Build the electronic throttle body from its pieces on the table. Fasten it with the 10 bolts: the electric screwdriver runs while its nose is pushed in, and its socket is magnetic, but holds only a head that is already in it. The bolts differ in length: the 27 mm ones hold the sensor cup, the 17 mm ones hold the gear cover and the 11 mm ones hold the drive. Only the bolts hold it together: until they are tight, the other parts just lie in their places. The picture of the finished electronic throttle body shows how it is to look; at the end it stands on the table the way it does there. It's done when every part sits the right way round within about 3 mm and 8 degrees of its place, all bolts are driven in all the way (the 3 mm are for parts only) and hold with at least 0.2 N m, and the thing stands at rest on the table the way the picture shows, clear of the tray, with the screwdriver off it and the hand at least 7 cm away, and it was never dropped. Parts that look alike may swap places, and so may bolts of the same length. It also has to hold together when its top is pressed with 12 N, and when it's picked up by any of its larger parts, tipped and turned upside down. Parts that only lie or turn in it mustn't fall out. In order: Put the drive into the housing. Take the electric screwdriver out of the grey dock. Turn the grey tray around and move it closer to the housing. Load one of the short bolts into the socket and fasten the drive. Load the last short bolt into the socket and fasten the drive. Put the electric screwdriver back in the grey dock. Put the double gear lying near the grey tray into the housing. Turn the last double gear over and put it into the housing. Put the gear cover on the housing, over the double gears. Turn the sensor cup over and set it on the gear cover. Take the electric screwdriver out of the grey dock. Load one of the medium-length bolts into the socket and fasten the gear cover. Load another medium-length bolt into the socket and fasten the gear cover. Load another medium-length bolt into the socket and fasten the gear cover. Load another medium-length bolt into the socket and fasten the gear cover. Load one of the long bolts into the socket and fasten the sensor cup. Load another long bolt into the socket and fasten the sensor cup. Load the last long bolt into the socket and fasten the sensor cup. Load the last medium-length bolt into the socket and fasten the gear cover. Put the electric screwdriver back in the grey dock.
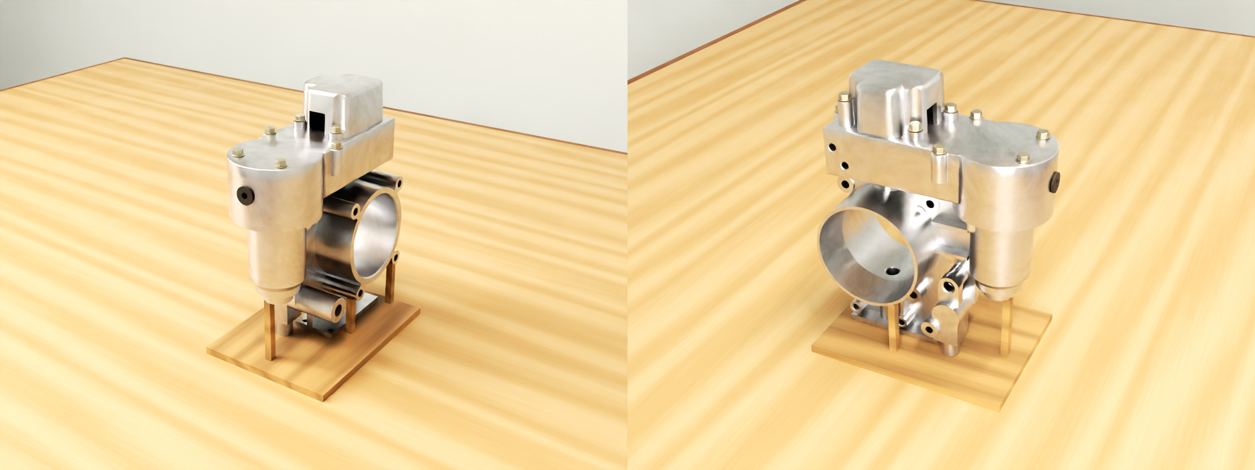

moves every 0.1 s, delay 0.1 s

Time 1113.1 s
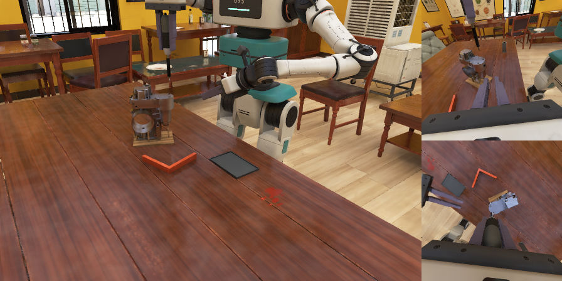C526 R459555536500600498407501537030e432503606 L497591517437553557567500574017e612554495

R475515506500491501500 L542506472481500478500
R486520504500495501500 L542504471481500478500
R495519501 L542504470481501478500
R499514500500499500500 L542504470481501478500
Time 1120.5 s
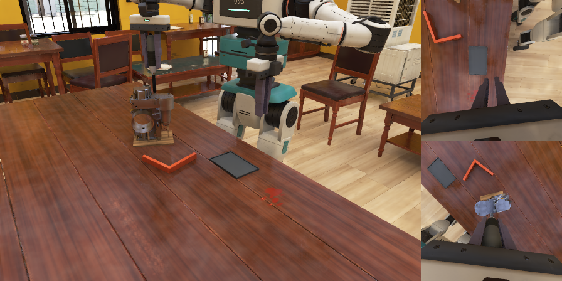C526 R447572539500600498402500522030e428512613 L539595487499600500568500574017e613536489

hold
hold
R500505499
hold
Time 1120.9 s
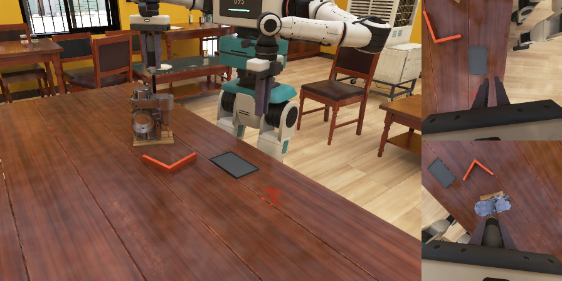C526 R447572539500600498402500522030e428512613 L539595487499600500568500574017e613536489

hold
hold
R500504500
hold
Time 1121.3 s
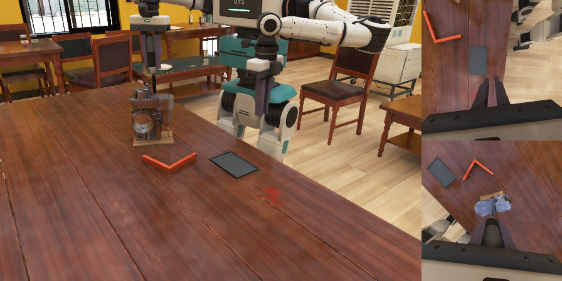C526 R447572539500600498402500522030e428512612 L539595487499600500568500573017e613536489

R500505500
hold
hold
hold
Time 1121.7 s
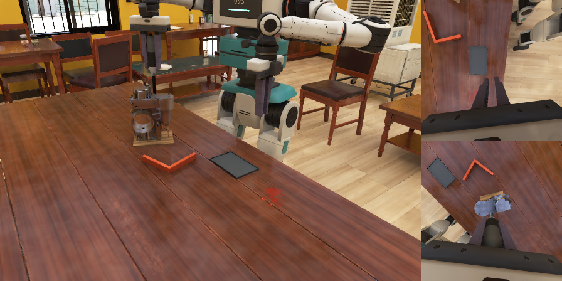C526 R447572539500600498402500522030e428512613 L539595487499600500568500573017e613536489

hold
hold
hold
R500505500
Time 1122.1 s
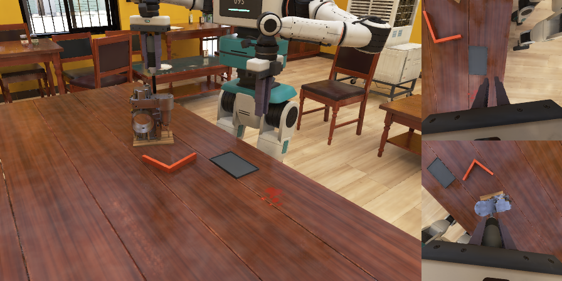C526 R447572539500600498402500522030e428512613 L539595487499600500568500573017e613536489

hold
hold
R500505500
hold
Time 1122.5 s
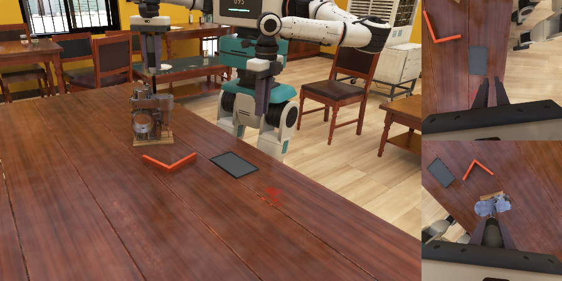C526 R447573539500600498402500522030e427512613 L539595487499600500568500573017e613536489

R500505500
hold
R500505500
hold
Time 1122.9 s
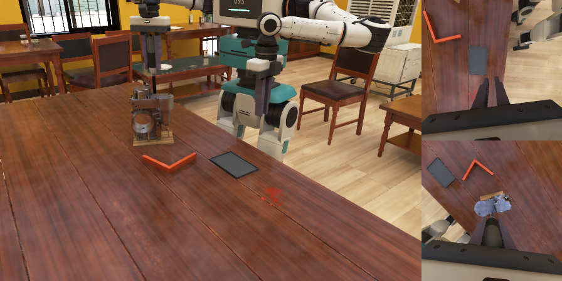C526 R447573539500600498402500522030e427512613 L539595487499600500568500573017e613536489

R501505500
hold
R501505499
hold
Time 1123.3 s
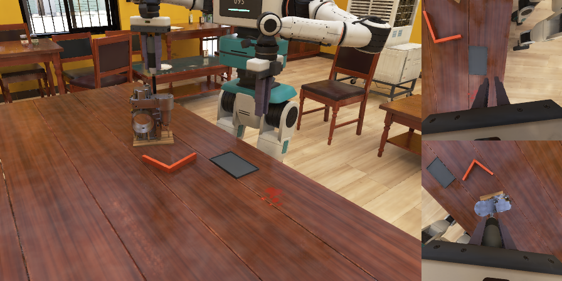C526 R448573539499600498402500522030e427512613 L539595487499600500568500573017e613536489

hold
hold
hold
hold
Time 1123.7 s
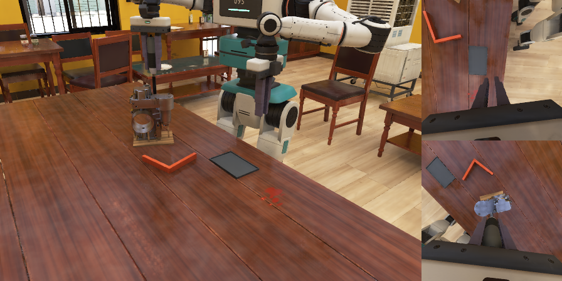C526 R448573539499600498402500522030e428512612 L539595487499600500568500573017e613536489

hold
hold
hold
hold
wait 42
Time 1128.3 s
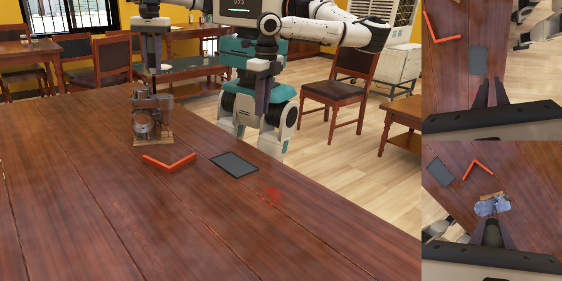C526 R448573539499600498402500522030e428512612 L539595487499600500568500573017e613536489

hold
hold
hold
hold
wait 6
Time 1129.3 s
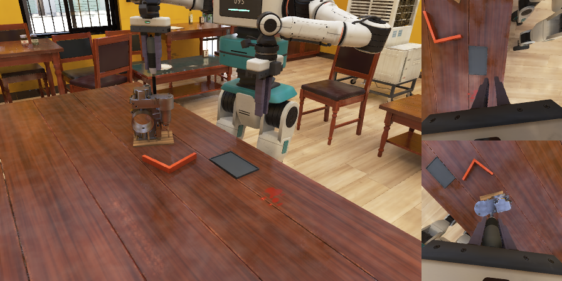C526 R448573539499600498402500522030e428512612 L539595487499600500568500573017e613536489

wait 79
R500501499
R500496499
R500487500
R499477502
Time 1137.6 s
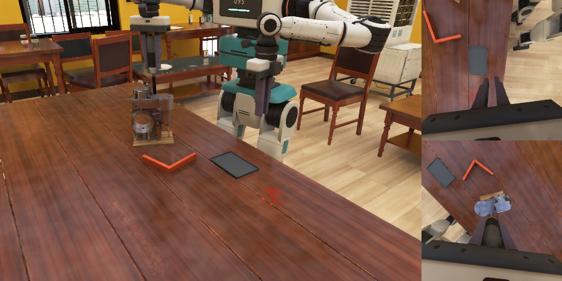C526 R447573539500600499402500522030e428512612 L539595487499600500568500574017e613536489

R496472509500498500500
R491475516500495500500
R485484525500493500500
R480495533500491500500
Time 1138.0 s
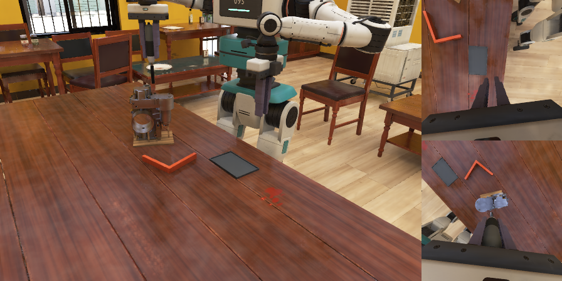C526 R445562543500600498402500518030e427508616 L539595486499600500568500574017e613536489

R477504538501489500500
R475511541501489500500
R476514542501489500500e492509545
R477514542501488500500
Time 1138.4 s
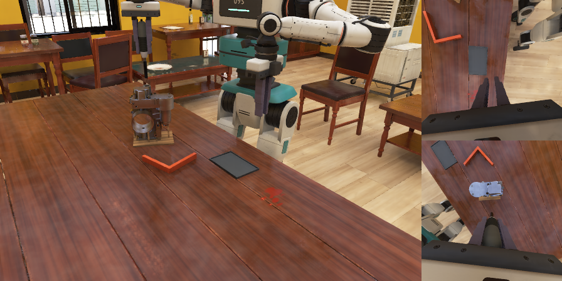C526 R436563559500600498400500503030e422511633 L538595486499600500568500573017e613536489

R476514540501488500500
R475516539501489500500
R475515539500489500500
R477514540500489500500
